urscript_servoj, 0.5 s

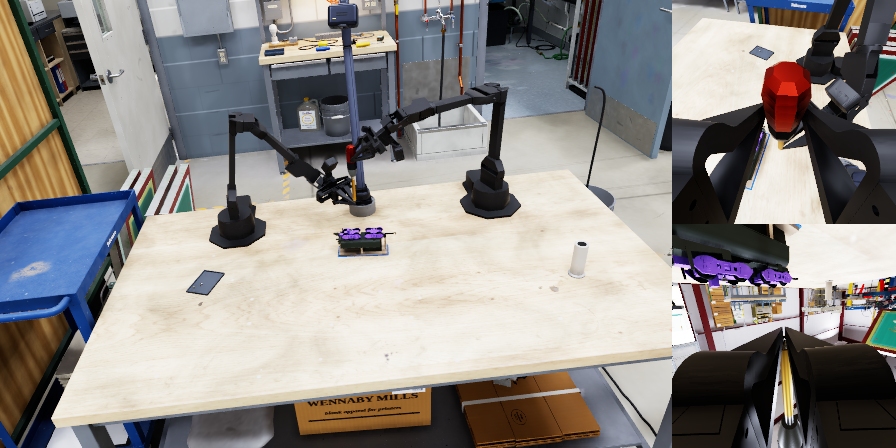R joints 98 11 131 -109 63 -37, 173 -45 140, 76 62 -18, -63 78 -1, 2. L joints 73 -2 94 17 34 158, 178 -32 304, 8 -82 -56, -100 -8 -1, 30. Camera 1719 -132 1003, -85 1 -52, 7 99 -9
servoj([1.7131, 0.1922, 2.2793, -1.8974, 1.1012, -0.6473]) # right
rq_move(248) # right
servoj([1.2735, -0.0332, 1.6410, 0.3053, 0.5911, 2.7543]) # left
rq_move(138) # left

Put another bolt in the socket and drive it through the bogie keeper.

servoj([1.7099, 0.1923, 2.2796, -1.9278, 1.1144, -0.6416]) # right
rq_move(255) # right
servoj([1.2745, -0.0362, 1.6418, 0.2958, 0.5980, 2.7581]) # left
rq_move(177) # left
